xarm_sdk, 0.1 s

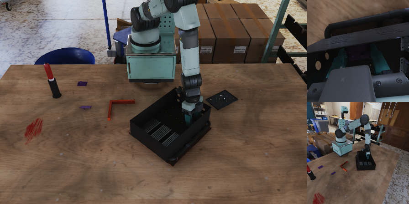R 383 194 52, 13 13 -98, 72 -69 0, 52. Camera 1176 1 897, -74 1 -67, 1 100 0
arm.set_servo_cartesian([383.3, 194.1, 51.9, -180.0, -10.5, 46.3])
arm.set_gripper_position(471)

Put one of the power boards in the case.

arm.set_servo_cartesian([383.3, 194.1, 49.9, -180.0, -10.5, 46.3])
arm.set_gripper_position(445)
